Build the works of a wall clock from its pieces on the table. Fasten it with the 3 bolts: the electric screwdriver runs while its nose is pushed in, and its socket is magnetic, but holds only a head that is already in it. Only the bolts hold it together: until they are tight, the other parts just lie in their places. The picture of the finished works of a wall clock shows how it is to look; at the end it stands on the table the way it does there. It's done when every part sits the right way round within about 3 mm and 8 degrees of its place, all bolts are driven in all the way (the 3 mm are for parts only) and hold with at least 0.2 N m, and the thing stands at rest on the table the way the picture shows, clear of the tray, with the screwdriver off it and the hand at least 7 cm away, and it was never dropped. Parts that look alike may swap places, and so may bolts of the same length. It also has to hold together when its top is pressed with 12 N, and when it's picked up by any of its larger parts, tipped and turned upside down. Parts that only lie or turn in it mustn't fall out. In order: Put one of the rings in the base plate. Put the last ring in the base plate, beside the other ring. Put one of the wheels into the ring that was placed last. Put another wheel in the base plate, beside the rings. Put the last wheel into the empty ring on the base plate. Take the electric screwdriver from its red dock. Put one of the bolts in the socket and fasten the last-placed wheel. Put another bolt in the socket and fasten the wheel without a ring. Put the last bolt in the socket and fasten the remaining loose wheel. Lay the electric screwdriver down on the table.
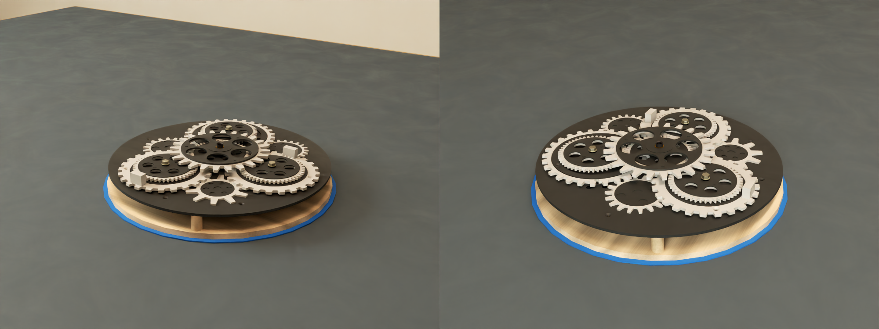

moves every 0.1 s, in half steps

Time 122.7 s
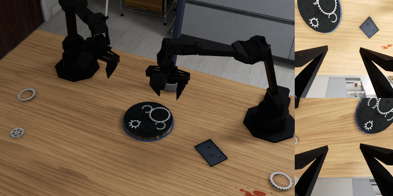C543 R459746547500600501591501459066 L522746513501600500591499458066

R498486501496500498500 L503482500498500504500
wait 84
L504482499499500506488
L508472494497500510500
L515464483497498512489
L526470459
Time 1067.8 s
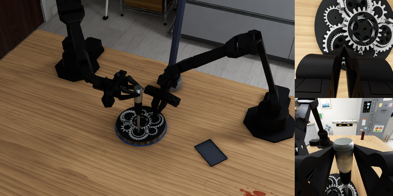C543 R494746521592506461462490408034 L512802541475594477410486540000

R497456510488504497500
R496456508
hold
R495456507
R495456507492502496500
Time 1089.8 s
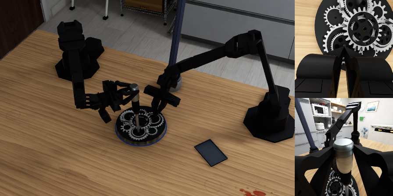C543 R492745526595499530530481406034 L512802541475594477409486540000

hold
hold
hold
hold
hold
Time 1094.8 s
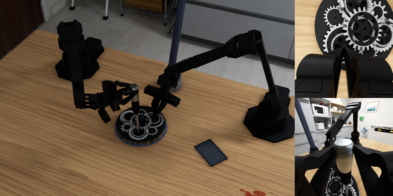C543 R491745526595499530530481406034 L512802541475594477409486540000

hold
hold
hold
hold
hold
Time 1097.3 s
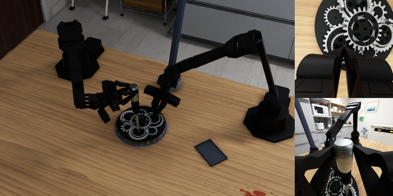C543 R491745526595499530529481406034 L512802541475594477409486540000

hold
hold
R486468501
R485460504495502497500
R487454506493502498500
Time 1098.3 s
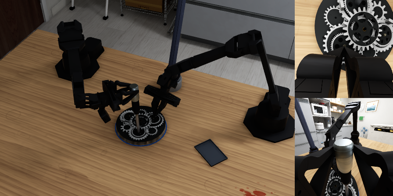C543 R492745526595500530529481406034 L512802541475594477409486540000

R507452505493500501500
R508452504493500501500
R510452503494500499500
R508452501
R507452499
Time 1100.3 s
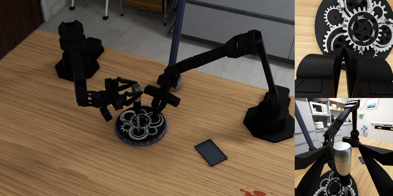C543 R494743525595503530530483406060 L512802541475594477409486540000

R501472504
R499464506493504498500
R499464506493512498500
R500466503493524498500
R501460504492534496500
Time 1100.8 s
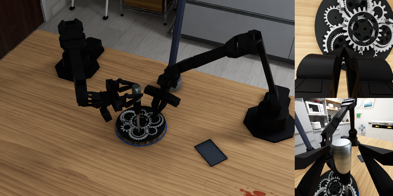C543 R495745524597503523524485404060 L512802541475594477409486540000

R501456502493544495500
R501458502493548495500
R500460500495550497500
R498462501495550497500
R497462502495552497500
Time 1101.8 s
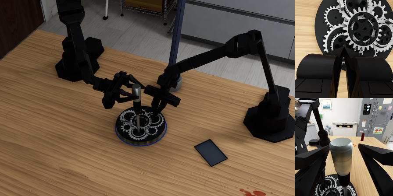C543 R494747521591503458459488410060 L512802541475594477409486540000

R491466505498548494500
R492466506498538494500
R493466508498528494500
R495464509498518494500
hold
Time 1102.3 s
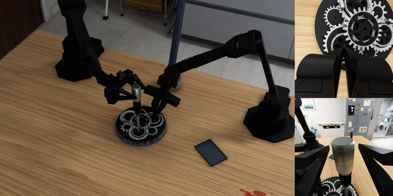C543 R494748520580504440441490420060 L512802541475594477409486540000

hold
hold
hold
hold
hold
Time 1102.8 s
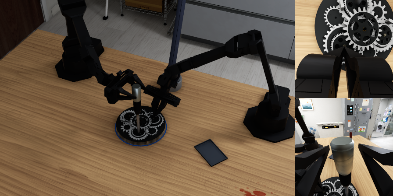C543 R493748520579504439439491421060 L512802541475594477409486540000

hold
hold
hold
hold
hold
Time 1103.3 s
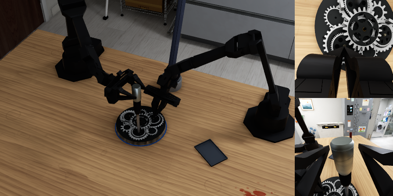C543 R493748520579504438439491421060 L512802541475594477409486540000

hold
hold
hold
hold
hold
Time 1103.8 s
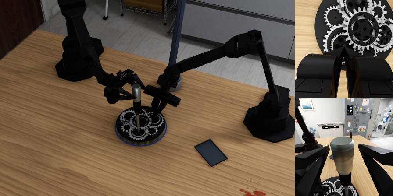C543 R493748520579504438439491421060 L512802541475594477409486540000

hold
hold
hold
hold
hold
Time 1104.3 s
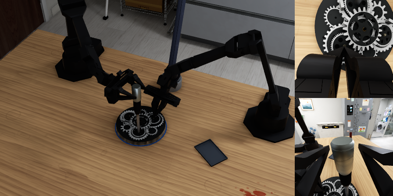C543 R493748521579504438439491421060 L512802541475594477409486540000

hold
hold
hold
hold
hold
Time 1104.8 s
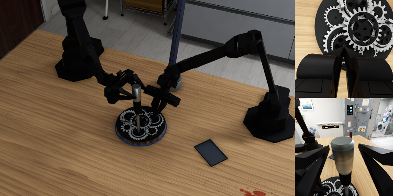C543 R493748521579504438439491421060 L512802541475594477409486540000

hold
hold
hold
hold
hold
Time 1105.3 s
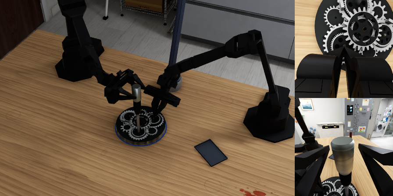C543 R493748521579504438439491421060 L512802541475594477409486540000

hold
hold
hold
hold
hold
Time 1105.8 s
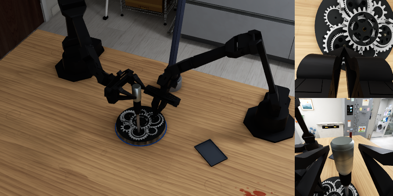C543 R493748521579504438439491421060 L512802541475594477409486540000

hold
hold
hold
hold
hold
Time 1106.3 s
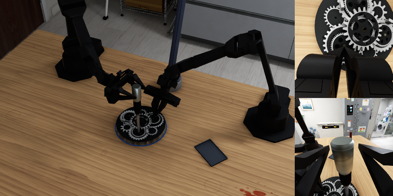C543 R493748521579504438439491421060 L512802541475594477409486540000

hold
hold
hold
hold
hold
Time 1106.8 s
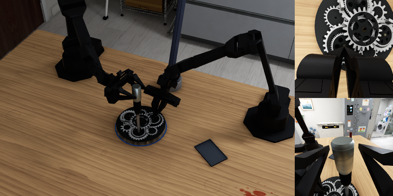C543 R493748521579504438439491421060 L512802541475594477409486540000

hold
hold
hold
hold
hold
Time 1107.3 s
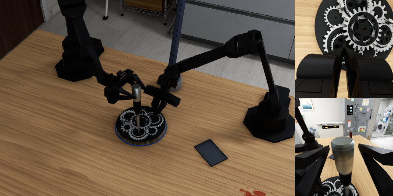C543 R493748521579504438439491421060 L512802541475594477409486540000

hold
hold
hold
hold
hold
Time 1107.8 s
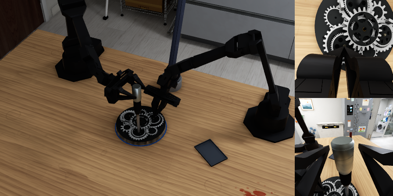C543 R493748521579504438439491421060 L512802541475594477409486540000

hold
hold
hold
hold
hold
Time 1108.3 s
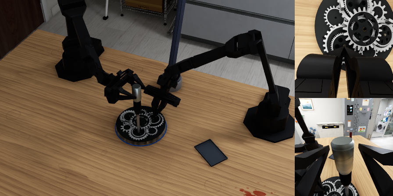C543 R493748521579504438439491421060 L512802541475594477409486540000

hold
hold
hold
hold
hold
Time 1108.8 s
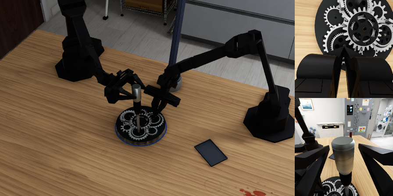C543 R493748521579504438439491421060 L512802541475594477409486540000

hold
hold
hold
hold
hold
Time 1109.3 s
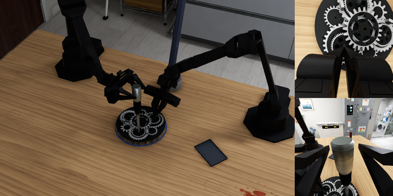C543 R493748521579504438439491421060 L512802541475594477409486540000

hold
hold
hold
hold
hold
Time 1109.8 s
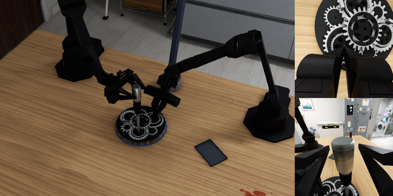C543 R493748521579504438439491421060 L512802541475594477409486540000

hold
hold
hold
hold
hold
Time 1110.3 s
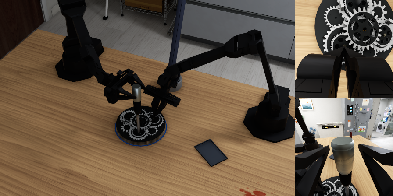C543 R493748521579504438439491421060 L512802541475594477409486540000

hold
hold
hold
hold
hold
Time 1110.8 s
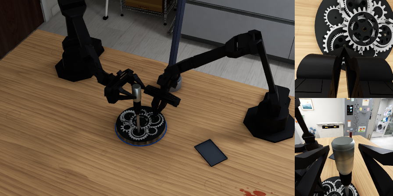C543 R493748521579504438439491421060 L512802541475594477409486540000

hold
hold
hold
hold
hold
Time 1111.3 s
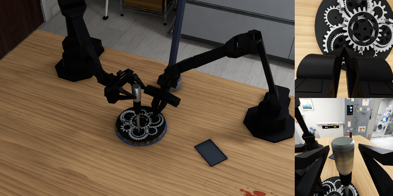C543 R493748521579504438439491421060 L512802541475594477409486540000

hold
hold
hold
hold
hold
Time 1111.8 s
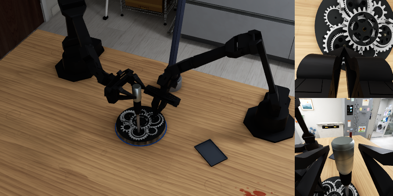C543 R493748521579504438439491421060 L512802541475594477409486540000

hold
hold
hold
hold
hold
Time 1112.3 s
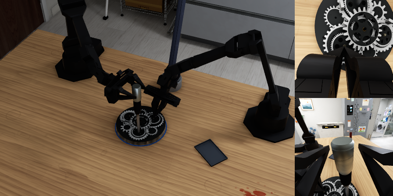C543 R493748521579504438439491421060 L512802541475594477409486540000

hold
hold
hold
hold
hold
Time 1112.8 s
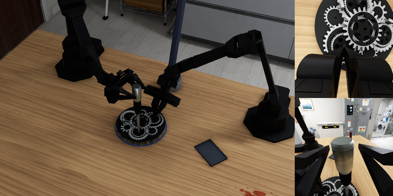C543 R493748521579504438439491421060 L512802541475594477409486540000

hold
hold
hold
hold
hold
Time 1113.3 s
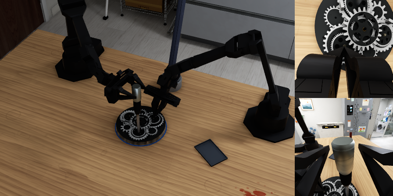C543 R493748521579504438439491421060 L512802541475594477409486540000

hold
hold
hold
hold
hold
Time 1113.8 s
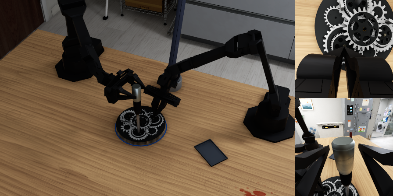C543 R493748521579504438439491421060 L512802541475594477409486540000

hold
hold
hold
hold
hold
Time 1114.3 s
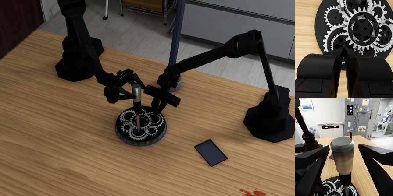C543 R493748521579504438439491421060 L512802541475594477409486540000

hold
hold
hold
hold
hold
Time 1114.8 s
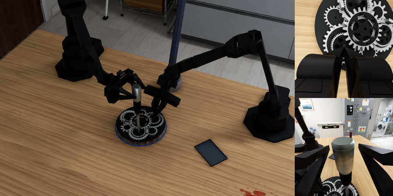C543 R493748521579504438439491421060 L512802541475594477409486540000

hold
hold
hold
hold
hold
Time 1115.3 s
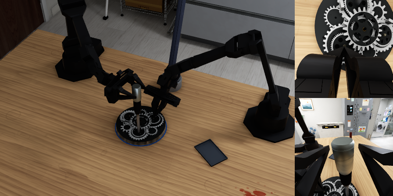C543 R493748521579504438439491421060 L512802541475594477409486540000

hold
hold
hold
hold
hold
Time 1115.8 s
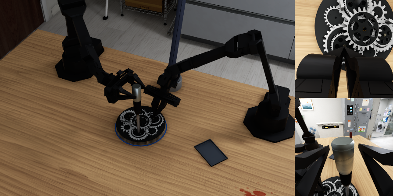C543 R493748521579504438439491421060 L512802541475594477409486540000

hold
hold
hold
hold
hold
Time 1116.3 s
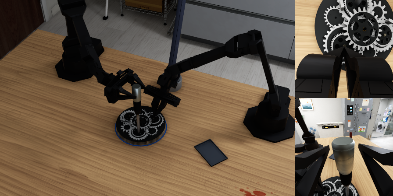C543 R493748521579504438439491421060 L512802541475594477409486540000

hold
hold
hold
hold
hold
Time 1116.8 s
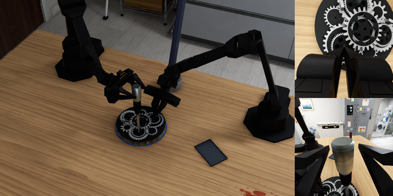C543 R493748521579504438439491421060 L512802541475594477409486540000

hold
hold
hold
hold
hold
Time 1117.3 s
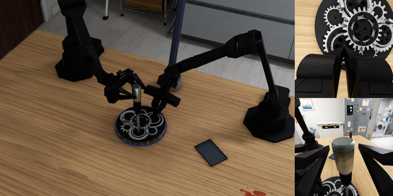C543 R493748521579504438439491421060 L512802541475594477409486540000

hold
hold
hold
hold
hold
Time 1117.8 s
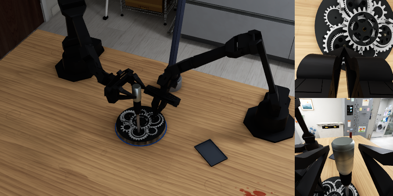C543 R493748521579504438439491421060 L512802541475594477409486540000

hold
hold
hold
hold
hold
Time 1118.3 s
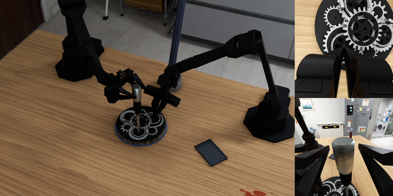C543 R493748521579504438439491421060 L512802541475594477409486540000

hold
hold
hold
hold
hold
